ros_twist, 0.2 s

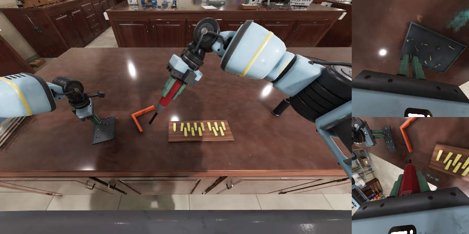R 551 22 223, -22 55 -81, 30 -75 -59, 33. L 580 402 25, 0 0 -100, -90 -43 0, 12. Base. Head 0 50. Camera 205 0 505, 64 0 -77, 0 -100 0

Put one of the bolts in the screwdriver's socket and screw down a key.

right_twist: {linear: {x: 0.000, y: 0.000, z: 0.000}, angular: {x: 0.00, y: 0.00, z: 0.00}}
right_gripper: {position: 0.000}
left_twist: {linear: {x: 0.002, y: 0.001, z: -0.023}, angular: {x: 0.01, y: 0.00, z: 0.03}}
left_gripper: {position: 0.012}
cmd_vel: {linear: {x: 0.000, y: 0.000}, angular: {z: 0.00}}
head: {pan: 0.00, tilt: 0.00}
